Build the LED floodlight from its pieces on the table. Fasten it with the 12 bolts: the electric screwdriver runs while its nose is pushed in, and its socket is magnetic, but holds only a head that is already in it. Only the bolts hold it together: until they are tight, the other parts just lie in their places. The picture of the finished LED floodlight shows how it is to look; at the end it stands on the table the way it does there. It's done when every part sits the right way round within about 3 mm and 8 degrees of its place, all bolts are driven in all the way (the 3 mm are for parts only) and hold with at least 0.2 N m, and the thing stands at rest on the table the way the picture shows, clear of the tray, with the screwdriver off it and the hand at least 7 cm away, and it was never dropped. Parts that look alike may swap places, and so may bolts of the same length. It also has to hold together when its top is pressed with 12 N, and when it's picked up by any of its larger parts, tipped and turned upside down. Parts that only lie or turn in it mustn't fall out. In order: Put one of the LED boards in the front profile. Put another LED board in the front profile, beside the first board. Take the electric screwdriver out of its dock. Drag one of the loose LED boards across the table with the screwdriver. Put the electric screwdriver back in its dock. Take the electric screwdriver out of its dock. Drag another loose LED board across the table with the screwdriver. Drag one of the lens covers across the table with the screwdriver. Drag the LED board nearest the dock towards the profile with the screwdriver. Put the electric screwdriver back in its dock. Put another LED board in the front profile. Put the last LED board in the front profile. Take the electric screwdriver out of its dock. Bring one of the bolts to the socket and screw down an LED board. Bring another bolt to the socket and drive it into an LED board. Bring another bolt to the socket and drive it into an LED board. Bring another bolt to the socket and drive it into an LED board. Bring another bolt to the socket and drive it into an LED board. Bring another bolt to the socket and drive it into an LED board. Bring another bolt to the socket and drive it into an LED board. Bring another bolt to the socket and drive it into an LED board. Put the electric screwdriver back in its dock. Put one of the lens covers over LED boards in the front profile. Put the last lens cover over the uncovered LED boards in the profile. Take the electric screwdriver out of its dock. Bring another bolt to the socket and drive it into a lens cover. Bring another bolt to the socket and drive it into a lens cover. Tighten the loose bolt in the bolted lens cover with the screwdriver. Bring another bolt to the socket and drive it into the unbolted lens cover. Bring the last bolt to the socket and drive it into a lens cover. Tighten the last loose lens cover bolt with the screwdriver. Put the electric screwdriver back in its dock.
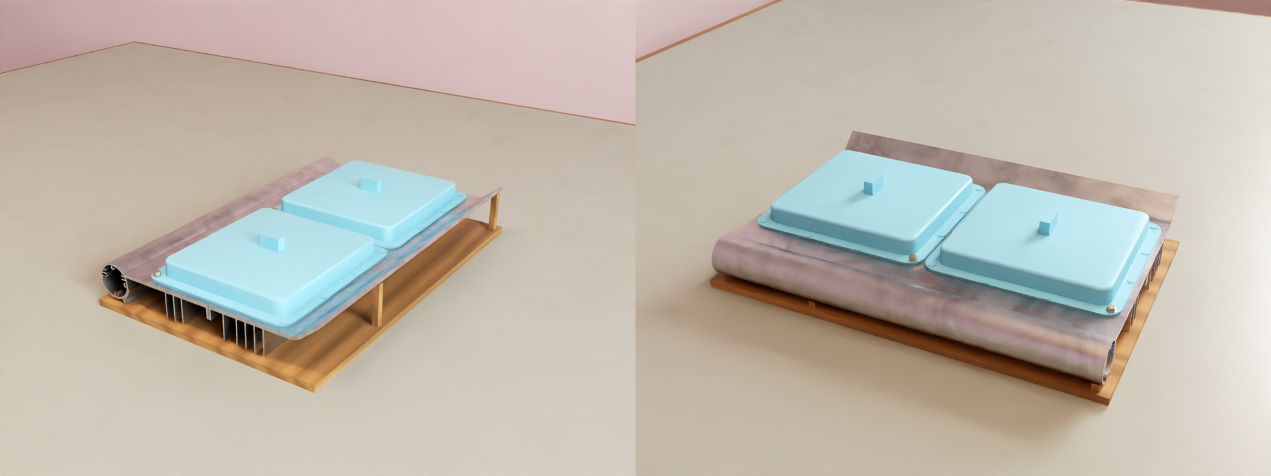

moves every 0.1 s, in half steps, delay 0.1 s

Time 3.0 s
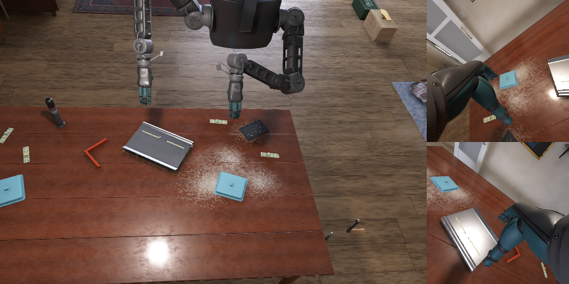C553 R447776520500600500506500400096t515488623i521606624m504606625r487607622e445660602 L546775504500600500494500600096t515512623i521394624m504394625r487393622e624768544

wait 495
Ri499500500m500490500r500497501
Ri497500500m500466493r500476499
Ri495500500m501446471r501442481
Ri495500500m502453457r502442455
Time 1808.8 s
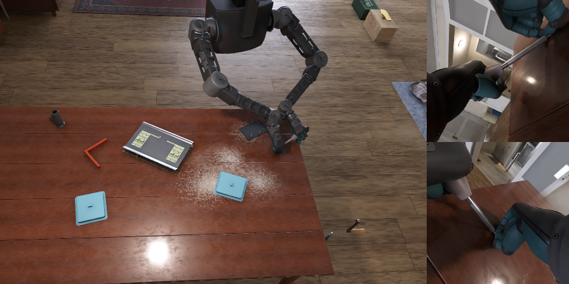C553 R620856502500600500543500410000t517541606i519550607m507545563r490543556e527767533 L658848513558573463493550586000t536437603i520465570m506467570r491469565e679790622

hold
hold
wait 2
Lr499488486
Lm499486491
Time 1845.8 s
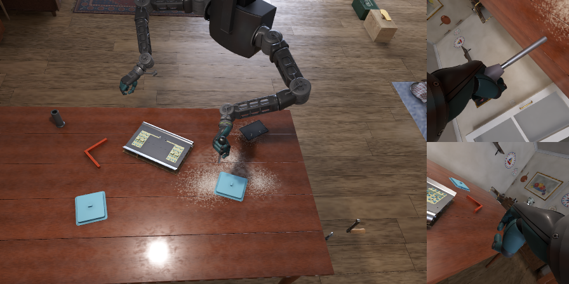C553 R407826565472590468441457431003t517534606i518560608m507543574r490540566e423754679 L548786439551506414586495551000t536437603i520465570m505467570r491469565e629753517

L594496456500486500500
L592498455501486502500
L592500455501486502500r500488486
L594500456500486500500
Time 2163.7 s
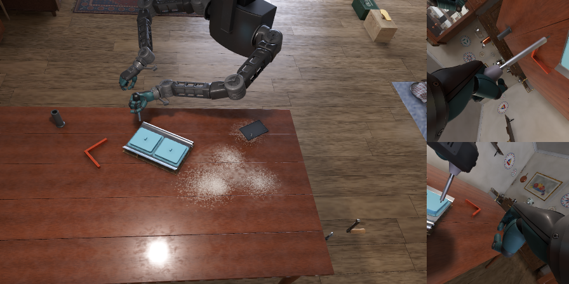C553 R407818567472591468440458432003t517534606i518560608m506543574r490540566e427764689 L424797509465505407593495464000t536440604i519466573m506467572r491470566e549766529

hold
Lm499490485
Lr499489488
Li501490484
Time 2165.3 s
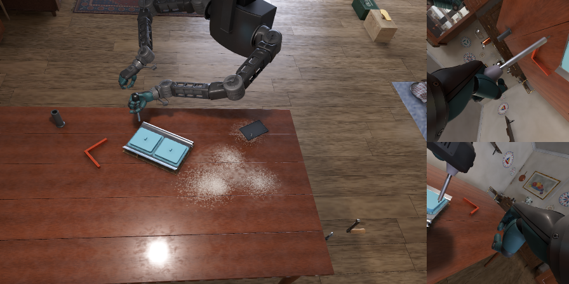C553 R406818568472591469440458432003t517534606i518560608m506543574r490540566e427764689 L425800508465506406594495465000t536440604i520466572m505467572r491470566e550768529

L503540494
L500540500
L499528503
hold
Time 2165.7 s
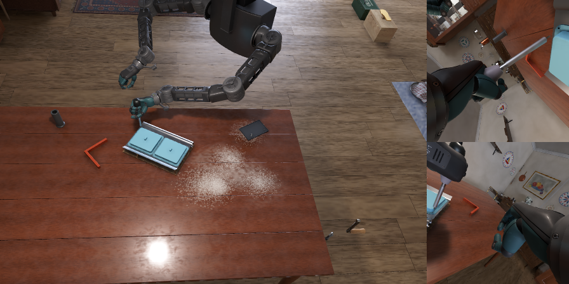C553 R406818568472591469440458432003t517534606i518560608m506543574r490540566e427764689 L426808507466506406594495465000t536440604i520466572m506467572r491470566e550772531

Li501490485
L499498498m500490485r500489488
hold
hold
hold
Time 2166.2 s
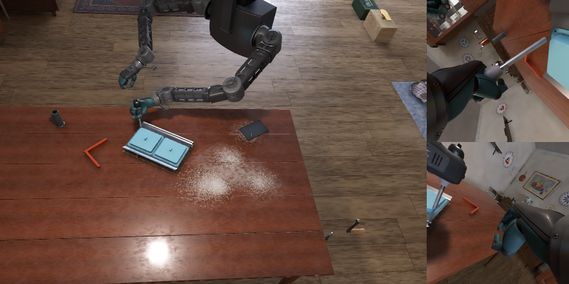C553 R406818568472591469440458432003t517534606i518560608m506543574r490540566e427764689 L426808507466506406594495465000t536440604i519466572m506467572r492470566e550772532

hold
Lm499490485r499489488
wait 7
Lm500490485
Lr499489488
hold
hold
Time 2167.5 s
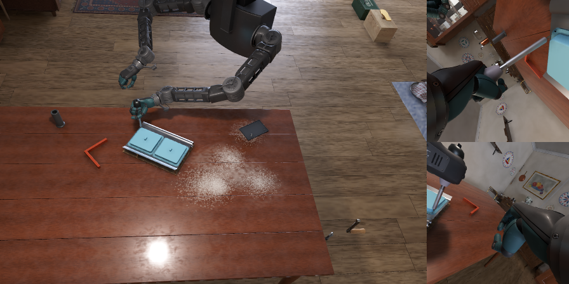C553 R406818568472591469440458432003t517534606i518560608m506543574r490540566e427764689 L426808507466506406594495465000t536440604i519466572m505467572r491470566e550772532

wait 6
Lm501490485
Li502490485
hold
hold
hold
Lm500490485
hold
hold
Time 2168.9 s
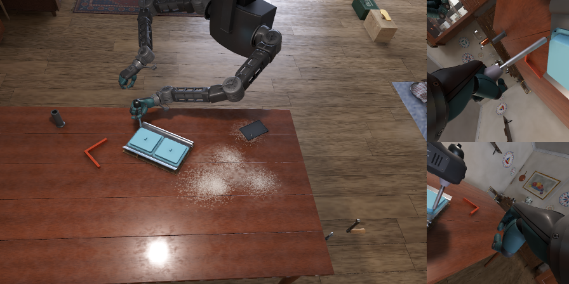C553 R406818568472591469440458432003t517534606i518560608m506543574r490540566e427764689 L426808507466506406594495465000t536440604i520466572m506467572r491470566e550772532

hold
hold
Lm499490485r498489488
hold
Li501490485
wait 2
Lr499489489
hold
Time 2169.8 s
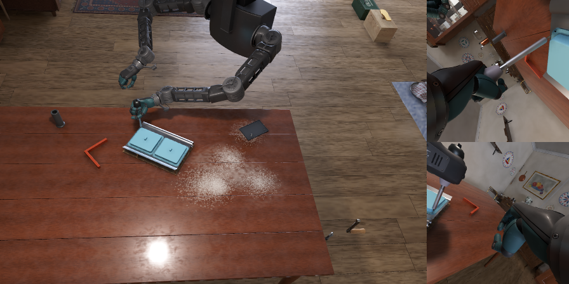C553 R406818568472591469440458432003t517534606i518560608m506543574r490540566e427764689 L426808507466506406594495465000t536440604i519466572m505467572r490470566e550772532

Lm500490485
Lr500489488
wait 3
Lm501490485
hold
hold
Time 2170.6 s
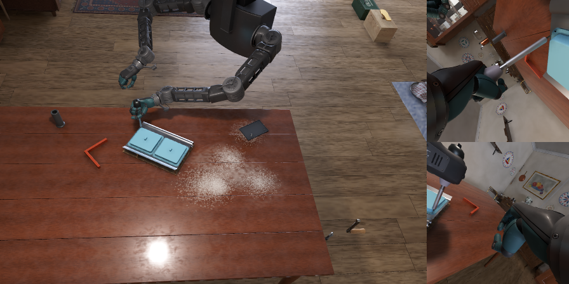C553 R406818568472591469440458432003t517534606i518560608m506543574r490540566e427764689 L426808507466506406594495465000t536439604i519466572m506467572r491470566e550772532

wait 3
Lm500490485
hold
hold
Lr499489488
hold
hold
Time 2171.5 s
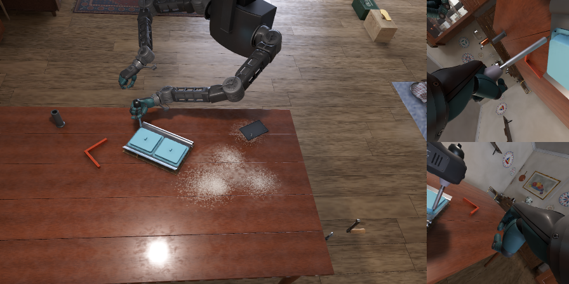C553 R406818568472591469440458432003t517534606i518560608m506543574r490540566e427764689 L426808507466506406594495465000t536439604i519466572m506467572r491470566e550772532

Lm499490485
hold
hold
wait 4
Lm500490485
